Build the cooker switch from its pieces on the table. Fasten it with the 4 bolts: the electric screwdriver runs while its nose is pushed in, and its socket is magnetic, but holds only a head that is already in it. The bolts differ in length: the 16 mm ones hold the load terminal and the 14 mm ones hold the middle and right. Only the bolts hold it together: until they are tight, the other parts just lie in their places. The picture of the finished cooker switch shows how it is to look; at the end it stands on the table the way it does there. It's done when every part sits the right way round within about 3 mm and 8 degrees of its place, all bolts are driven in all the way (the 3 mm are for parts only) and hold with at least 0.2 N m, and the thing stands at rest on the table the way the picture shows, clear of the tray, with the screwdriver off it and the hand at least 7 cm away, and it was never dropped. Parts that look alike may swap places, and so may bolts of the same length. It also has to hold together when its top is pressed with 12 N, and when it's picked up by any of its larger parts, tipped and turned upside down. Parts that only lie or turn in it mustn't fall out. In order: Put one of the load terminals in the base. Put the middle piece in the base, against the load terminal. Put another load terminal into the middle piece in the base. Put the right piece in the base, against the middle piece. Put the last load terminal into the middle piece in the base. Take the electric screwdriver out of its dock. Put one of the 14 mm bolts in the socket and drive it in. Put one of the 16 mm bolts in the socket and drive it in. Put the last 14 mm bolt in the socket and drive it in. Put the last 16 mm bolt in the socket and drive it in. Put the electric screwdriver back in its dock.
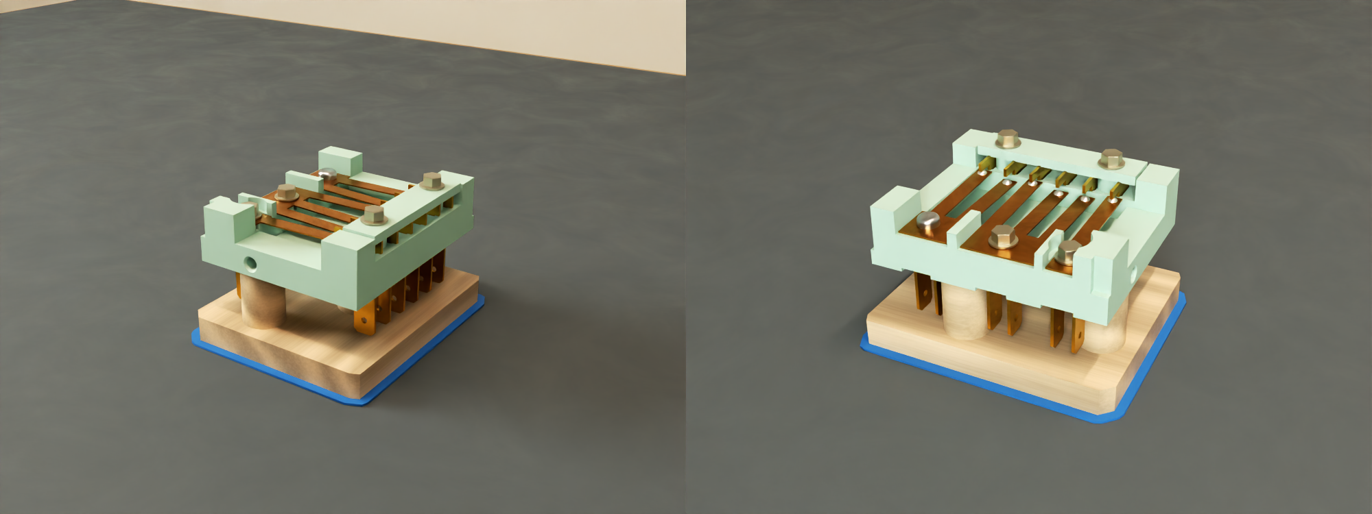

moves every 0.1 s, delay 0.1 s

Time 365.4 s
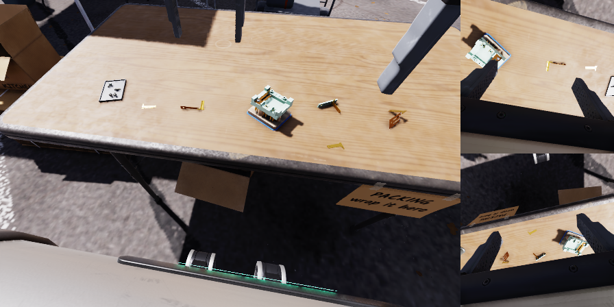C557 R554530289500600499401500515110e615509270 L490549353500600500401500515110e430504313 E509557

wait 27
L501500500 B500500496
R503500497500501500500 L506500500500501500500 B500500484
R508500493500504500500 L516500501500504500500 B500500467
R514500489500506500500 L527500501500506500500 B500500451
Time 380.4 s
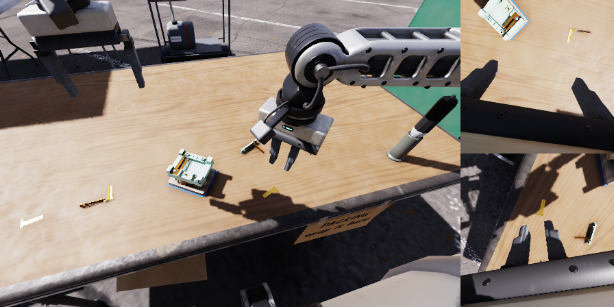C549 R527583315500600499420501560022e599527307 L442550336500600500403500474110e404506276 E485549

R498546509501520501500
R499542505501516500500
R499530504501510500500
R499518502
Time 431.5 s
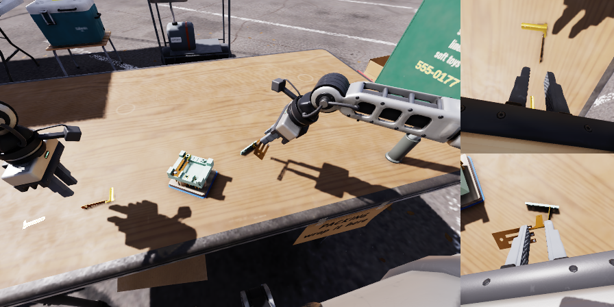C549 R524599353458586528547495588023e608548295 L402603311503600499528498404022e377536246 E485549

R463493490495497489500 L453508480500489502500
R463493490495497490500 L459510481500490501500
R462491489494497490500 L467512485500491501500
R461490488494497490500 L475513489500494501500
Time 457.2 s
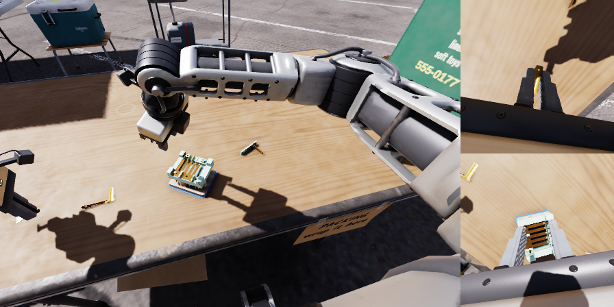C549 R462581333473591532534478592034e547540321 L381613302505600499555496417010e374537233 E485549

R480479490513498511500 L533485518494473488500
R487488494508499507500 L536486518492472487500
R494495498504500503500 L536486518491472487500e506499521
L535487517489472487500
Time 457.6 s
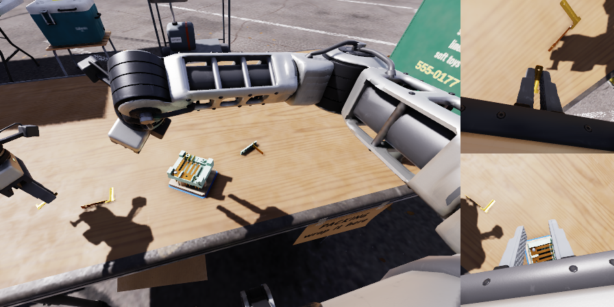C549 R453571329459577549536465586034e544538321 L394606309523597496580478444010e376538241 E485549

L534486517488472487500
L534486517487473488500
L533486516485474488500
L533485517484474488500
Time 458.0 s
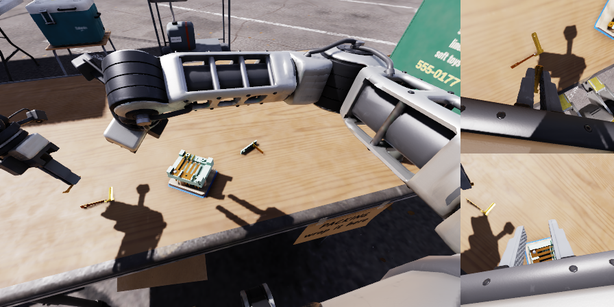C549 R452570329458576550537464586034e543537321 L409599316543590493589456486010e379537249 E485549

L532484517482475489500
L532483517481477489500
L533482518480478489500
L533483519479478489500
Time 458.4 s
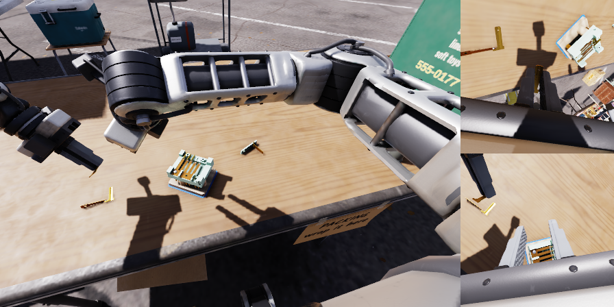C549 R452570329458576550537464586034e543537321 L423592324561579490577444531010e384539258 E485549

L533482519478479489500
L533482518477480489500
L530485516478483491500
L526488513481487492500
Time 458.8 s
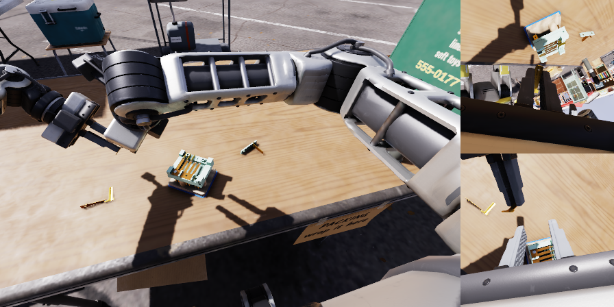C549 R452570329458576550537464586034e543537321 L438584332576563488552450569010e390540267 E485549

L519491509487491494500
L511495506492495497500
L505498504496497499500
hold
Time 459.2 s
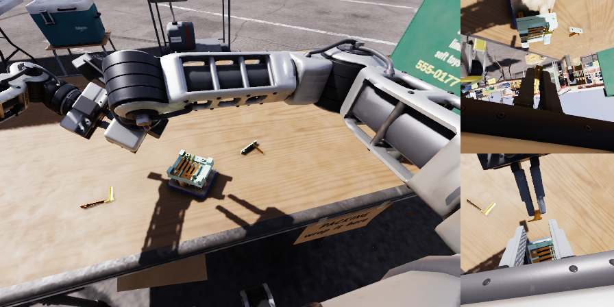C549 R452570329458576550537464586034e543537321 L446580336583554487537463585010e395541272 E485549

L500500500
hold
hold
hold
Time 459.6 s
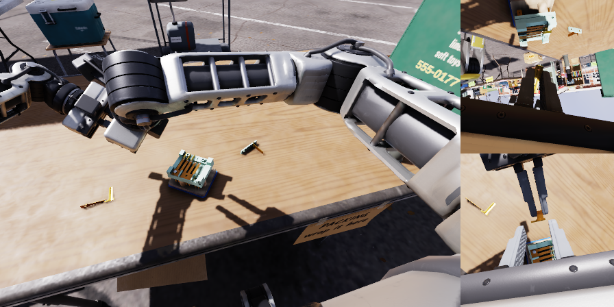C549 R452570329458576550537464586034e543537321 L446580336584554487536464586010e396541272 E485549

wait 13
R499501501
R499503502
R498506504
R497508507500499500500
R496509507
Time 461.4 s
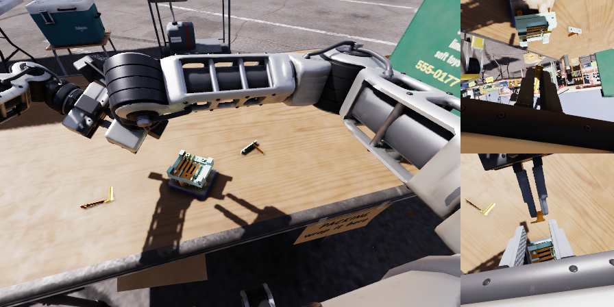C549 R452572329458576549537464586034e543538321 L446580336583554487536464586010e395541272 E485549

R497509506
R497507504
R497505503
hold
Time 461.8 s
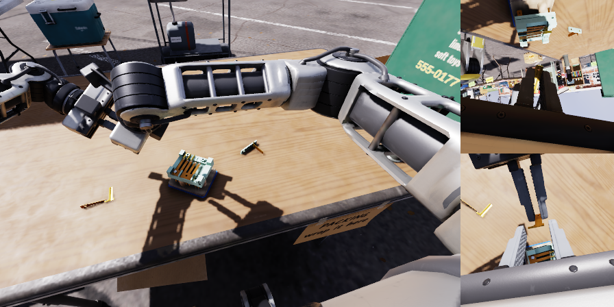C549 R450575332458576549536464586034e543540321 L446580336583554487536464586010e395541272 E485549

R500501500
R500500500500500500494
hold
R500500500500500500494
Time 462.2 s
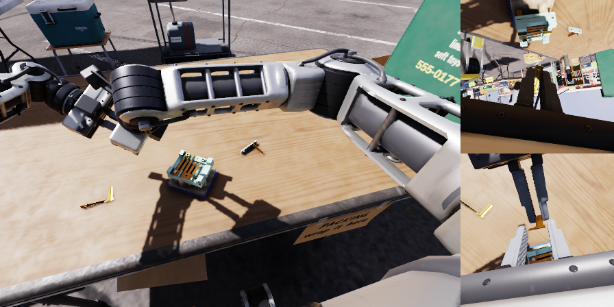C549 R450576332458576549536464586028e542540321 L446580336583554487536464586010e395541272 E485549

hold
R500500500500500500494
hold
R500500500500500500494
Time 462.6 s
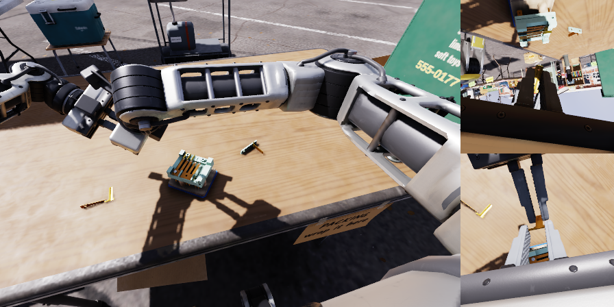C549 R450576332458576549536464586023e542540321 L446580336583554487536464586010e395541272 E485549

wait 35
L500500500500500500514
hold
hold
hold
hold
L499499500
L497498501
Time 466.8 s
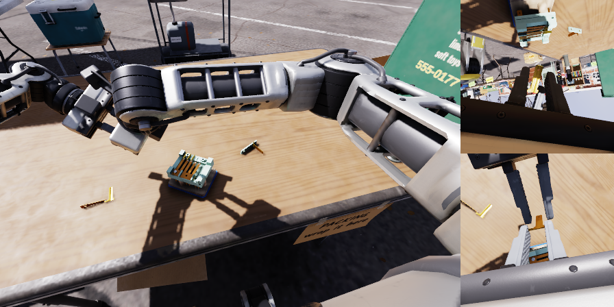C549 R450576332458576549536464586023e542540321 L446580336583554487536464586024e395541272 E485549

L491494502
R501500500499500499500 L486492502501501501503
R505502501498500498500 L480495500503502505500
R510504502495501496500 L476502497506504509496
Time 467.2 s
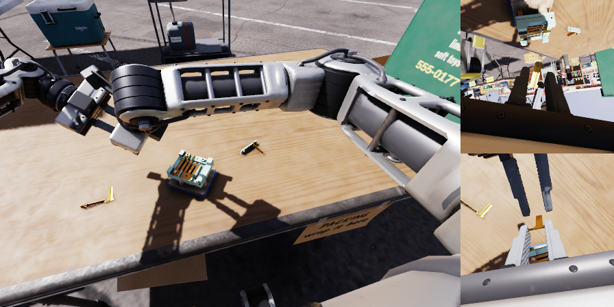C549 R450576332458577549536465586023e542540321 L443578337583554487537464586027e396540272 E485549

R520510504489502492500 L475513492510506515500
R530514506483502487500 L476523489514509521500
R539518509478502483500 L477530486515512525500
R542520509475502481500 L477532485514514527500e486487484
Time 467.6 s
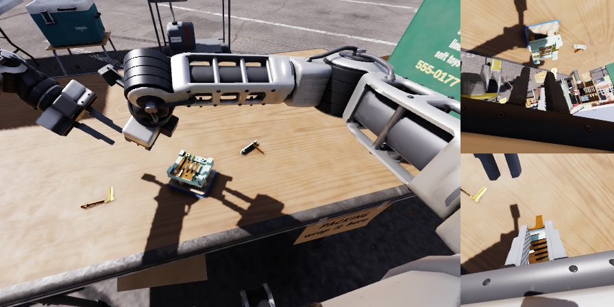C549 R458580334469588537534474590023e546540321 L433583334569572490552462576023e391536268 E485549

R539521508477502482500 L478533485513515528500
R533521507481502485500 L479531485512515528500
R523520505488502490500 L480531485509515526500
R514518503494501494500 L481529486507514524500
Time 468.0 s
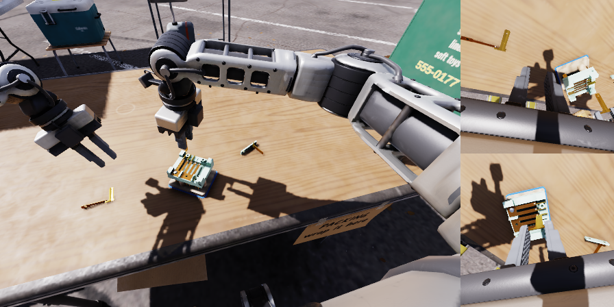C549 R474589338493600506533497594023e548540321 L423598328532595495580476555023e386532262 E485549

R506514501498500497500 L484526488505512520500
R501508500 L488522491503508514500
R499503500500500500500 L494516496501504507500
L498510499
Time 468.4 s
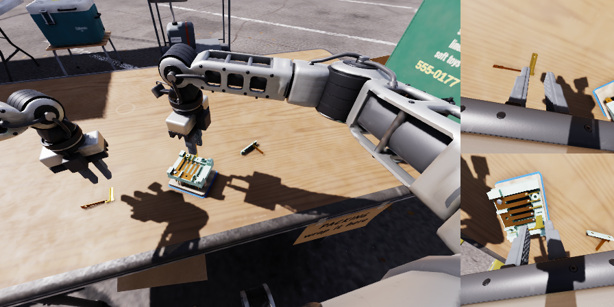C549 R478595339499600500533500594023e548542321 L416609323503600500592497539023e385532261 E485549

R500500500 L499505500500500501500
hold
hold
hold
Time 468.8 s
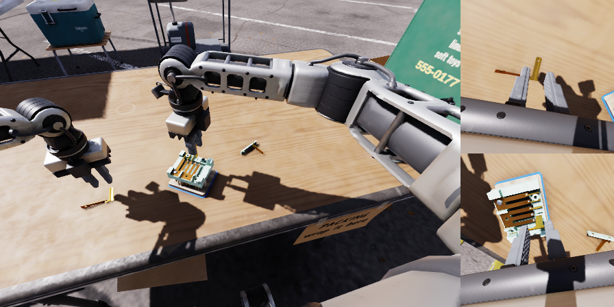C549 R478595339499600500533501594023e548543321 L416612322500600500593500538023e385533261 E485549

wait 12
R500502500
R500504500
R500505500
R500504500
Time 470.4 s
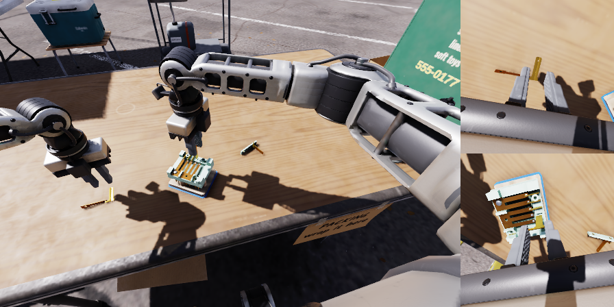C549 R478596339499600500534500594023e548543321 L416612322500600500593500538023e385533261 E485549

hold
R500501500
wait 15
R500501501
R500502501
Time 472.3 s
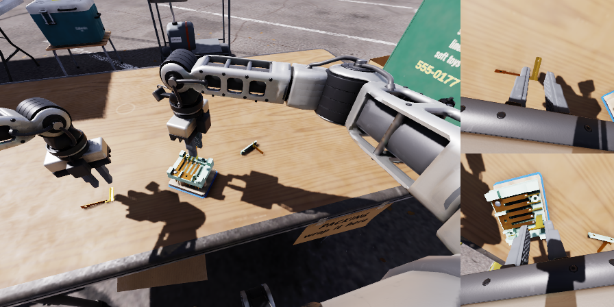C549 R478597339499600500533500594023e548543321 L416612322500600500593500538023e385533261 E485549

R500503501
R500504500
R500503500
hold
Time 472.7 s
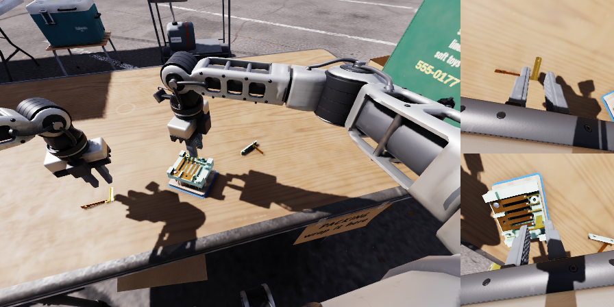C549 R478599339499600500533501594023e548544321 L416612322500600500593500538023e385533261 E485549

hold
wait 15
R500503500
R500506500
R500510500
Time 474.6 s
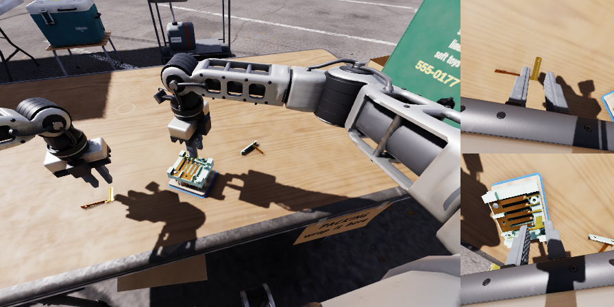C549 R478599339499600500534501594023e548544321 L416612322500600500593500538023e385533261 E485549

R500513500
R500515500
R500515499
R500511499
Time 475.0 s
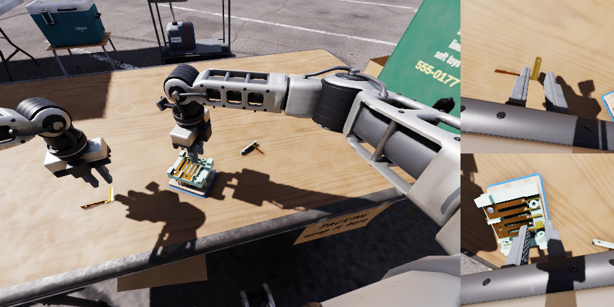C549 R478605339499600500534501594023e547547320 L416612322500600500593500538023e385533261 E485549

R500508500
hold
hold
hold
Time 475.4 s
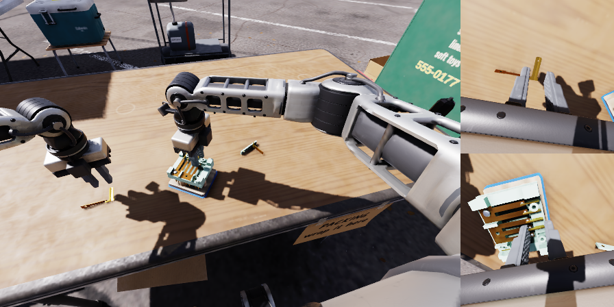C549 R478608339499600500533501594023e547548319 L416612322500600500593500538023e385533261 E485549

R500500500
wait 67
R500500500500500500514 L501503500
R500500500500500500508 L501508500
L501513500
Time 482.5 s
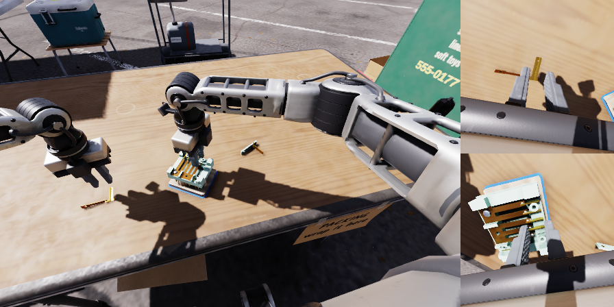C549 R478608339499600500533500594034e547548319 L416612322500600500593500538023e385533261 E485549

L501518500
R500497500 L501520499
R500493501 L501518499
R500485501 L501513499
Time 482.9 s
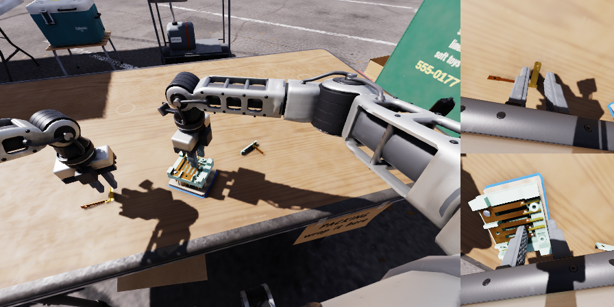C549 R478608339499600500533501594031e547548319 L416619322500600500593500538023e386537262 E485549

R501477500 L500509499
R501474499 L500506499
R500480499
R499489499
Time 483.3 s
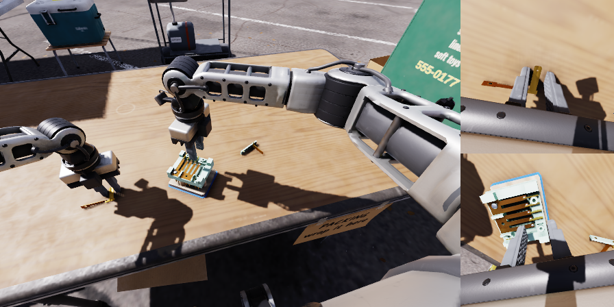C549 R478599339499600500534500594031e548544321 L416623322500600501593500538023e387538263 E485549

R499496499
R499499500
hold
L500504499500500500497
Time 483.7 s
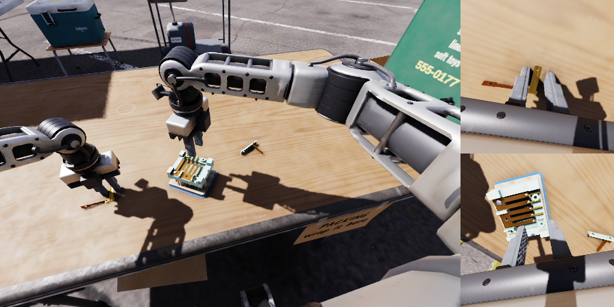C549 R478596339499600500534500594031e548543321 L416623322500600500593500538023e387538263 E485549

L500504499500500500497
L500504499500500499497
hold
L500504499500500500497
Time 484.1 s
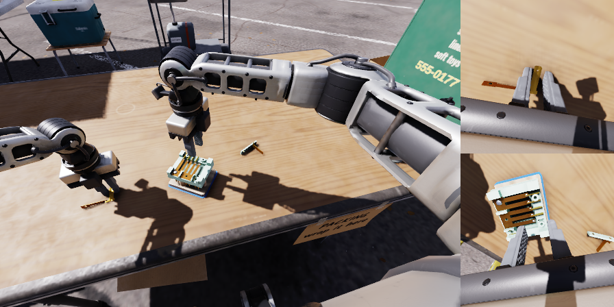C549 R478596339499600500533500594031e548543321 L416623322500600501593499538017e387538263 E485549

hold
L501504500500500499497
hold
L501504500500500500497
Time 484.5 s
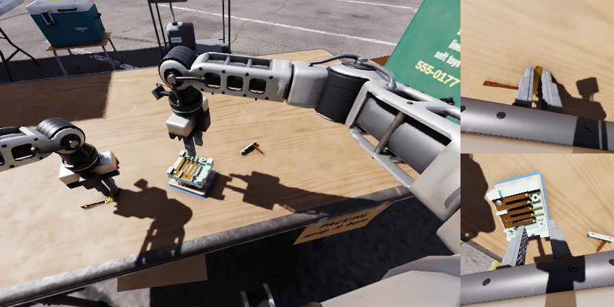C549 R478596339499600500533500594031e548543321 L416623322500600500593500538012e387538263 E485549

hold
L502504500500500499497
hold
hold
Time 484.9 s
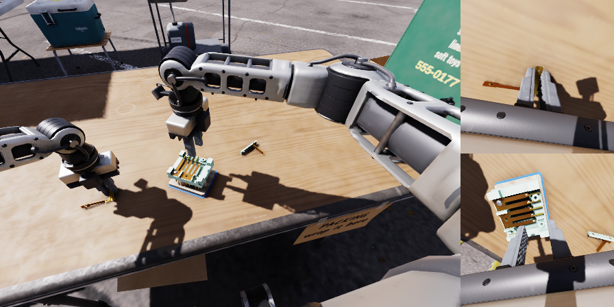C549 R478596339499600500533500594031e548543321 L416623322500600500593500538009e387538263 E485549

hold
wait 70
R498500500500500501500 L501503500
R494497499502500503500 L501499499
R488492498504499507503 L502493499
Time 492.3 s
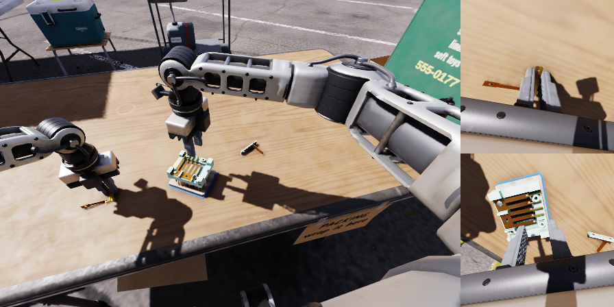C549 R477596339498600500533500594031e548543321 L416623322500600500593500538009e387538263 E485549

R478484497507498514500 L501482500500499499500
R469478496510498520500 L502474502500497497500e496486497
R461473493513498524500 L506471505499493493500
R458471492514498526500 L512472508498488488500
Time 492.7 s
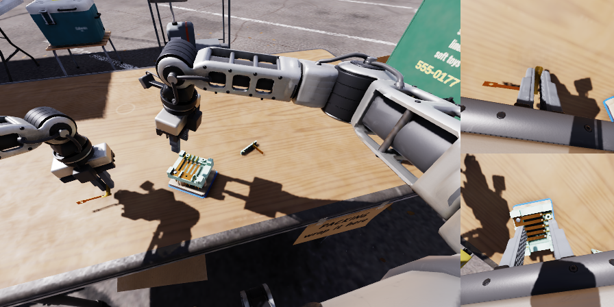C549 R467588337475596512532496595034e550543321 L417615322504600500591497541009e386535262 E485549

R461473492513498525500 L519475513496482483500
R469477493511498521500 L525476515493478479500
R479483495508499514500 L528477516490477477500
R488490497505499508500 L529476516489478477500
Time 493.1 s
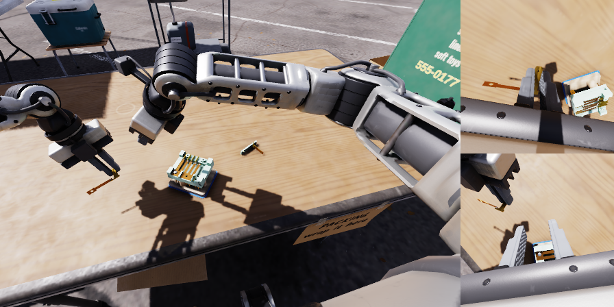C549 R452577334445579527531489594034e552545321 L426603328530595497573479565009e386534262 E485549

R494496499502499504500 L530475516487478477500
R499499500 L529474516485480478500
L526477515485483480500
L521481513487486484500
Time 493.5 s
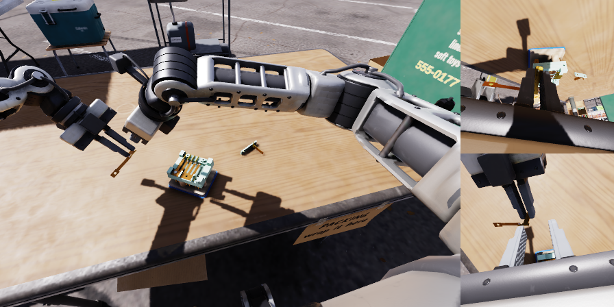C549 R450575333441575529531488594034e552546320 L438593334561579493541476588009e390537267 E485549

L514487509491490489500
L508492505495495493500
L503497502497498497500
L500500501499499499500
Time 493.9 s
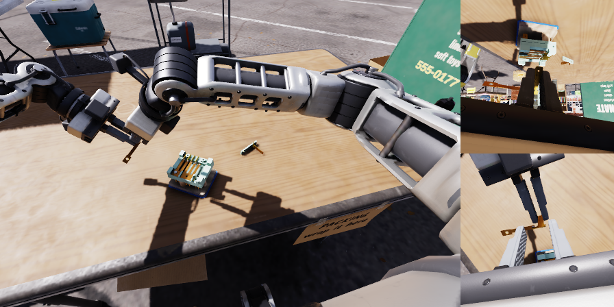C549 R450576333441575529531488594034e552546320 L444588338573568493526482595009e394539271 E485549

L500500500
hold
hold
hold
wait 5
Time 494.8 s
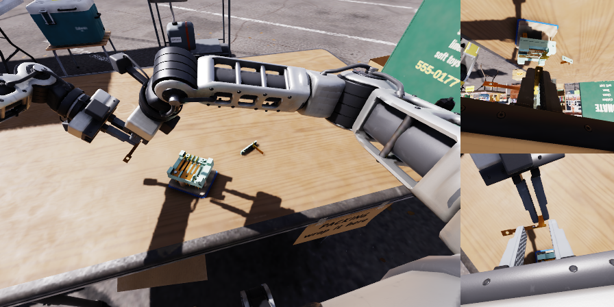C549 R450576333441575529531488594034e552546320 L444588338573568493525482595009e394540271 E485549

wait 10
R500501501
R500502502
R499505502500500501500e501500500
R497509502
R496510502501500501500
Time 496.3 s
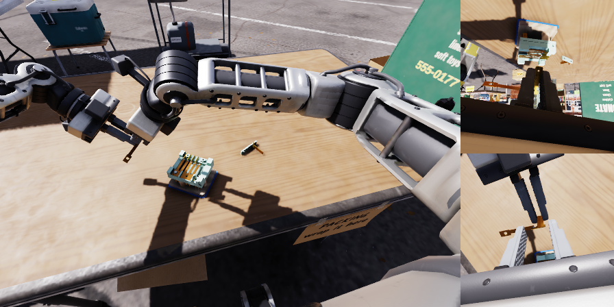C549 R449577334440575529531488594034e553546320 L444588338573568493526482595009e394540271 E485549

R495510503
R495508504
R496505503
R498503501
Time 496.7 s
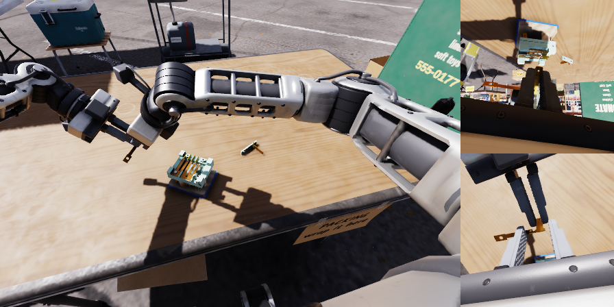C549 R447581335440574529531488594034e551548320 L444588338573568493526482595009e394540271 E485549

hold
hold
R500500500500500500494
hold
hold
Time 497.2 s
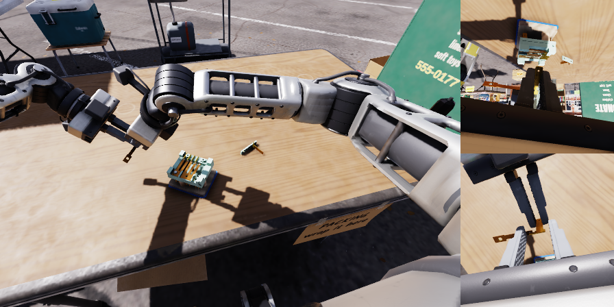C549 R447581335440574529531488594034e551549320 L444588338573568493526482595009e394540271 E485549

R500500500500501500494
hold
R500500501500500500494
hold
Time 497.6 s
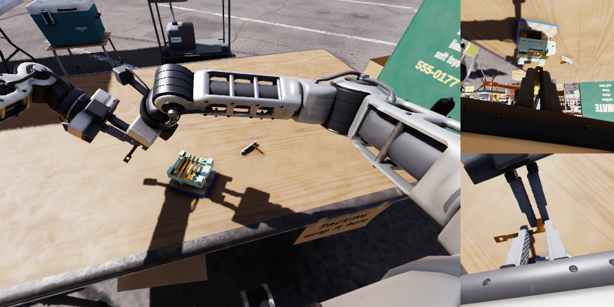C549 R447581335440574530532488594023e551549320 L444588338573568493525482595009e394540271 E485549

R500500501500500500494
hold
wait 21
L500500499500501500514
hold
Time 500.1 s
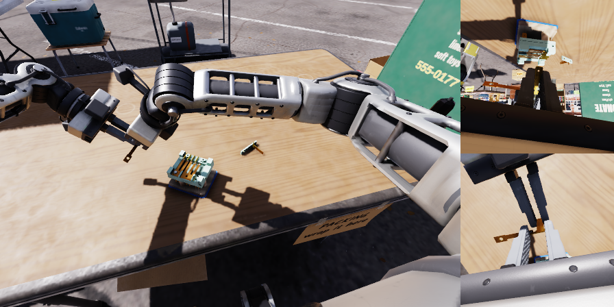C549 R447581335440575529531488594023e551549320 L444588338573568493525482595009e394540271 E485549

L500500500500500500500
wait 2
L499499500
L495495500
L490489501
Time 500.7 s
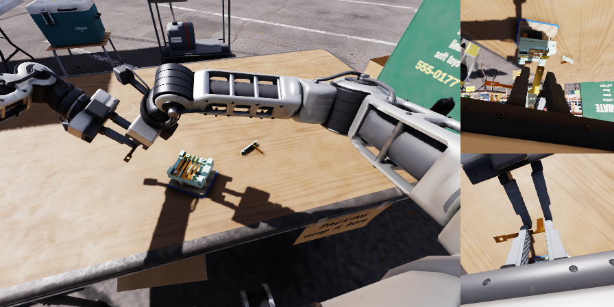C549 R447581336440575529532488594023e551549320 L444588338573568493526482595023e394539271 E485549

R502500500499500499500 L482483501
R507501500498500497500 L472479501
R517503501495501491500 L466479499
R529507502492502484500 L465481497
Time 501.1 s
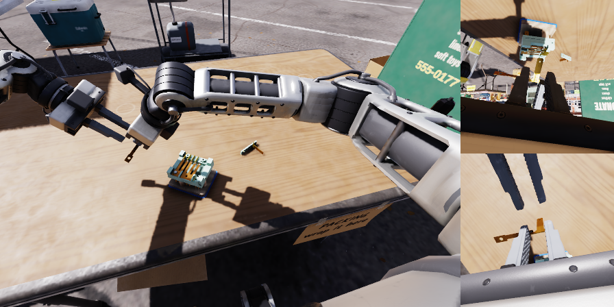C549 R448582335442576528531489594023e551548320 L436581338573568493526482595023e393536270 E485549

R541509502488502478500 L471485496
R551510502485502472500 L480490496
R553510502485502471500 L489495497
R548512501486502474500
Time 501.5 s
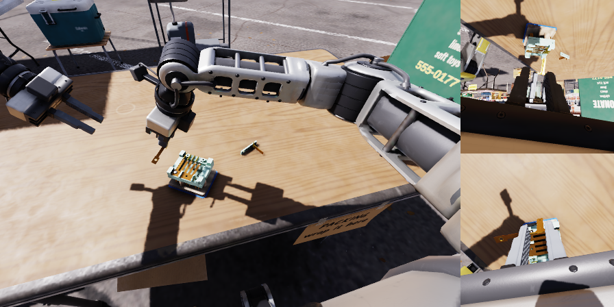C549 R465585336468594516532495595023e553542321 L424574337573568493526482595023e391533269 E485549

R538515501489502480500
R525518502494502487500
R512517501497501493500
R504512501
